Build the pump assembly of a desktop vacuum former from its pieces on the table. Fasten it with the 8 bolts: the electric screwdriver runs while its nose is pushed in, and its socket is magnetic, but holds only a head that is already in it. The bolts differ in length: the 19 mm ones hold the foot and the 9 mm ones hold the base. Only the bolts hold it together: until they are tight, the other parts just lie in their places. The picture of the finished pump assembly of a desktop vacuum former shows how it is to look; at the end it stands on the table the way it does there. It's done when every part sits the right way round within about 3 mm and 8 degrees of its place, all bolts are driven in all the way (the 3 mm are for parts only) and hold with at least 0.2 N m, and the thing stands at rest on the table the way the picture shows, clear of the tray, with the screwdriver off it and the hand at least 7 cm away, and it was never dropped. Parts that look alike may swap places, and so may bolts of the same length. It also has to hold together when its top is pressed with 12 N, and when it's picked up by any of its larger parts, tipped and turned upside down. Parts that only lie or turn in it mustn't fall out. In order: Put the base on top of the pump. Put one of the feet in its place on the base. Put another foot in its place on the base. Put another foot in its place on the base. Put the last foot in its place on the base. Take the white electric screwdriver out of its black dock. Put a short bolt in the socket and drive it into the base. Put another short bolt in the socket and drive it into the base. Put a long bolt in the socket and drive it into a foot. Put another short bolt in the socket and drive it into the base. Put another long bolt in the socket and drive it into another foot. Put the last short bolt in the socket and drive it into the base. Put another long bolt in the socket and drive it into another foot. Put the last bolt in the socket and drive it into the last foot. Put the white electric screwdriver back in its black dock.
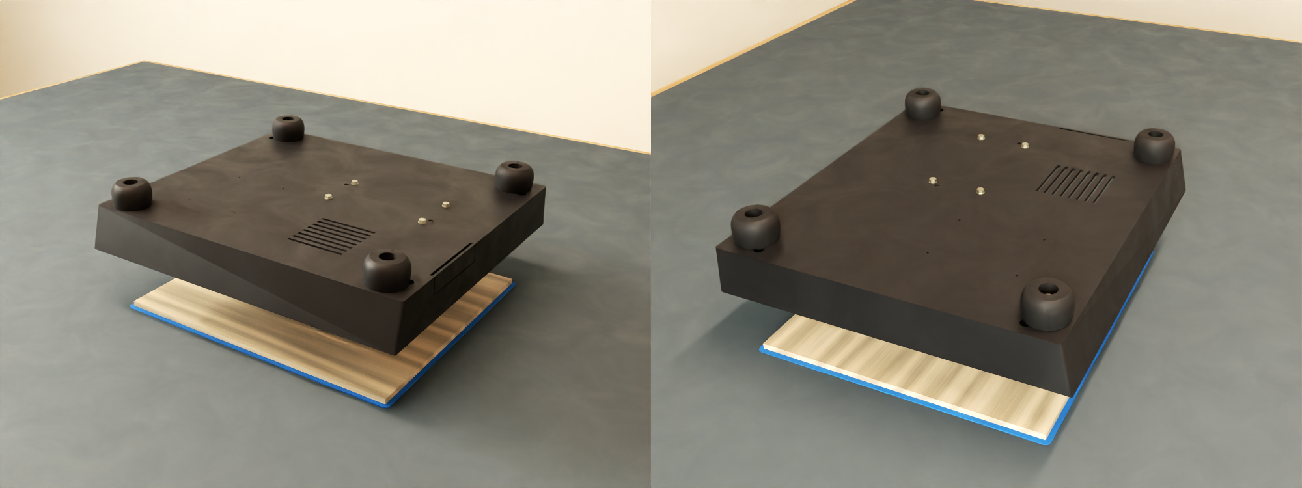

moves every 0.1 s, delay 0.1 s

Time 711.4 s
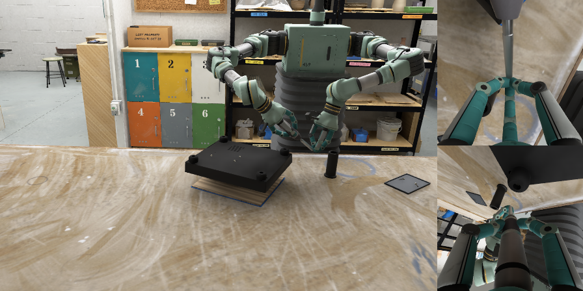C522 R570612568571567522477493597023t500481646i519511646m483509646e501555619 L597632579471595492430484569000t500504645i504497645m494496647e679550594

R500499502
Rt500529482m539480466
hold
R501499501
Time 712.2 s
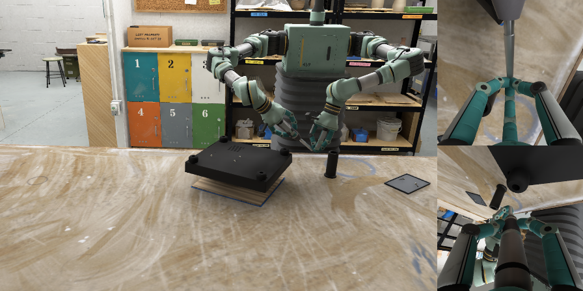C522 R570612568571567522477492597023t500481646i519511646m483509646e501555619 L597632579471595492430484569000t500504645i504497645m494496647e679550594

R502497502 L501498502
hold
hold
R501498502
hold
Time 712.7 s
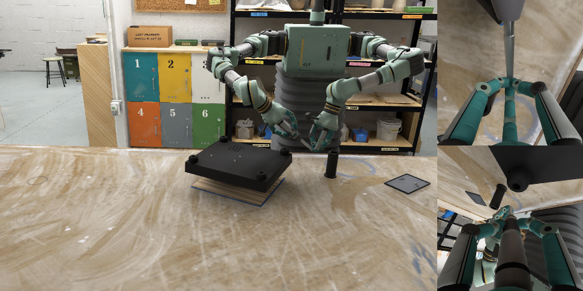C522 R570612568571567522477492597023t500481646i519511646m483509646e501555619 L597632579471595492430484569000t500504645i504497645m494496647e679550594

hold
R501499501
hold
hold
hold
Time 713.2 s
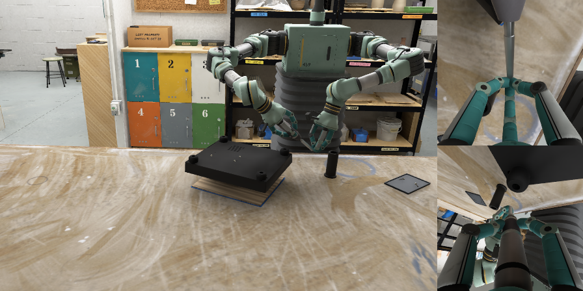C522 R570612568571567522477493597023t500481646i519511646m483509646e501555619 L597632579471595492430484569000t500504645i504497645m494496647e679550594

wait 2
R500497501
R499495500
R496493500
R493490499
R489487498 L501500501
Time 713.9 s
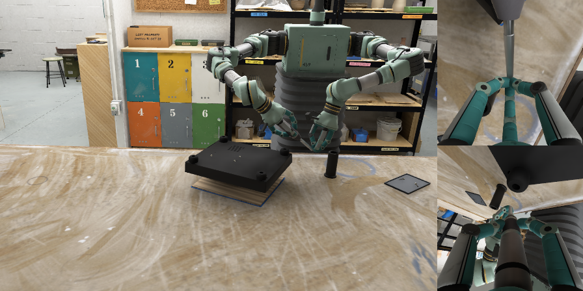C522 R569612568571567522477492597023t500481646i519511646m483509646e501555619 L597632579471595492430484569000t500504645i504497645m494496647e679550594

R487485497
R488486497
R492489498
R496493499
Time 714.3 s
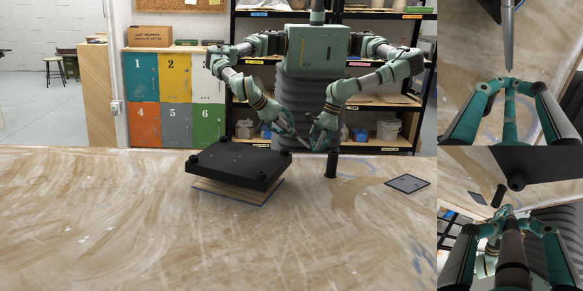C522 R566609567571567522477493597023t500481646i519511646m483509646e500553620 L597632579471595492430484569000t500504645i504497645m494496647e679550594

hold
hold
hold
hold
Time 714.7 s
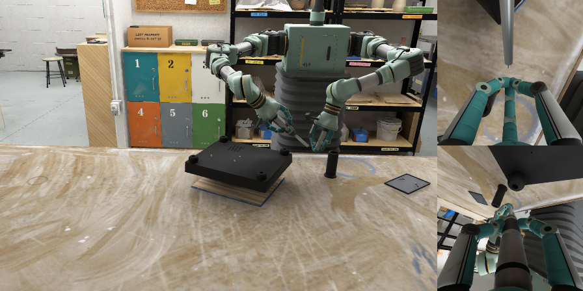C522 R564607566571567522477493597023t500481646i519511646m483509646e500552620 L597633579471595492430484569000t500504645i504497645m494496647e679550594

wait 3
Rt501529482
Rt501529482
Rt501529482
Rt501529482
Rt501529482
Rt501529482
Rt501529482
Rt501529482
Rt501529482
Rt501529482
Rt501529482
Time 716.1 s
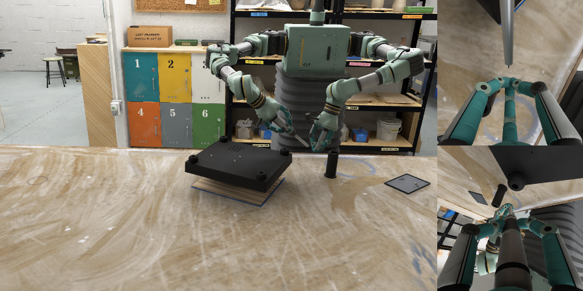C522 R564607566571567522477493597023t500481646i519511646m483509646e500552620 L597632579471595492430484569000t500504645i504497645m494496647e679550594

Rt501529482
Rt501529482
Rt501529482
Rt501529482
Rt501529482
Rt501529482
Rt501529482
Rt501529482
Rt501529482
Rt501529482
Rt501529482
Rt501529482
Rt501529482
Rt501529482
Rt501529482
Rt501529482
Rt501529482
Rt501529482
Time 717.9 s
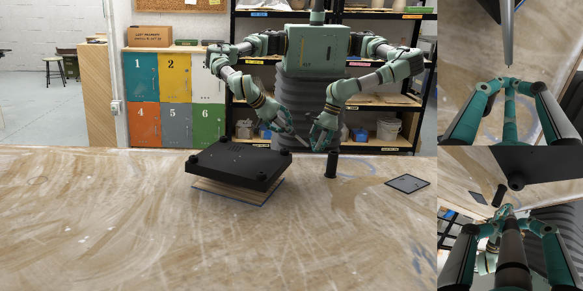C522 R564607566571567522477493597023t500481646i519511646m483509646e500552620 L597632579471595492430484569000t500504645i504497645m494496647e679550594

Rt501529482
Rt501529482
Rt501529482m538479466
Rt501529482
Rt501529482
Rt501529482
Rt501529482
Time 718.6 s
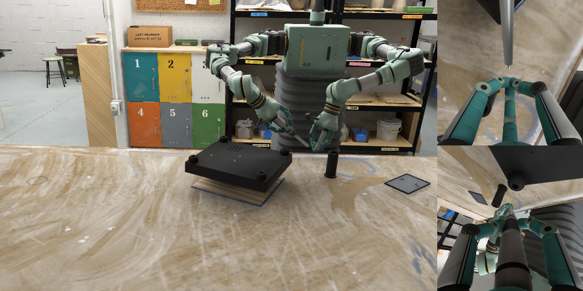C522 R564607566571567522477493597023t500481646i518511646m483509646e500552620 L597632579471595492430484569000t500504645i504497645m494496647e679550594

Rt501529482
Rt501529482
Rt501529482
R500496502t501529482m539480466 L503497502t500473479i467520465m536521463
R498493502500500501500t501529482 L507496503t500484489i478513481m524515479
R493486502499500503500t501529482 L510489504t500501498i497502496m505503494
R485477501498500506500t501529482 L510476504t500510502i508496501m494497500
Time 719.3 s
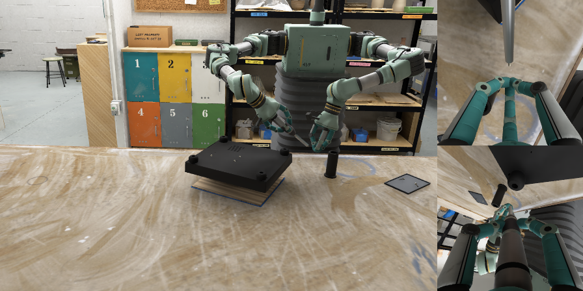C522 R564607566571567522477493597023t500481646i519511646m483509646e500552620 L598632579471595492430484569000t500504645i504497646m494496647e679550594

R476469501496500510500t501529482 L510464503501496500500
R464463501495500515500t501529482 L514461499503485500500
R455461502494500518500t501529482 L520467496506475501500
R447464501493500521500t501529482 L525478493508467501500t500501500
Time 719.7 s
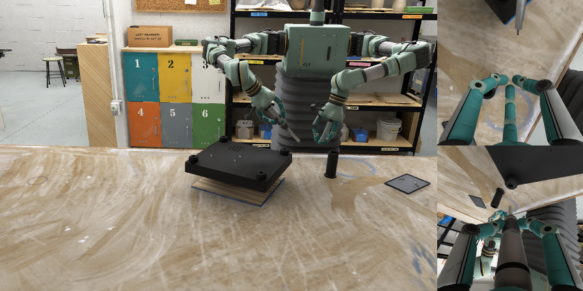C522 R555598566563575519478494597023t500481646i519511646m483509646e497545622 L601622579471595491424483563010t500513647i511494646m489493647e683544594

R441470500493500523500t501529482 L528488491509463502500
R438477500492500525500t501529482 L528496491509461502500
R436483500492500526500t501529482 L529501491509460502500
R435488500492500527500t501529482 L529503492509460502500
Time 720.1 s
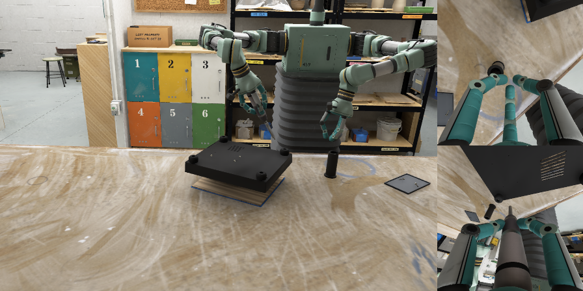C522 R536590566542590512480497598023t500481646i518511646m483509646e493533627 L610619576474596489406477527011t500514647i512493647m488493647e691543596

R434491500492500527500t501529482 L529504492508461502500
R435492500492500527500t501529482e496480512 L529505492507461502500
R439495501492500525500t501529482 L528505491507460503500
R449502501493500522500t501529482 L528505491507460503500
